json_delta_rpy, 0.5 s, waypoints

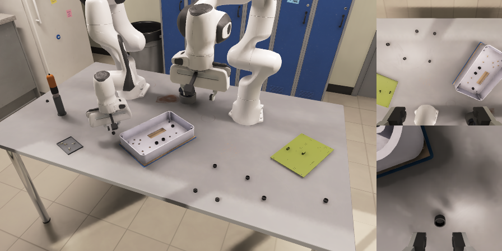R 441 -225 46, 0 0 -100, 71 -71 0, 31. L 543 260 388, 0 0 -100, 0 -100 0, 80. Camera 1345 541 880, -75 -30 -59, -37 93 -1

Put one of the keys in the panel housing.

{"right": {"position": {"x": -0.3, "y": -1.7, "z": -22.9}, "grip": 0.32}, "left": {"position": {"x": 0.0, "y": -0.2, "z": 0.0}}}
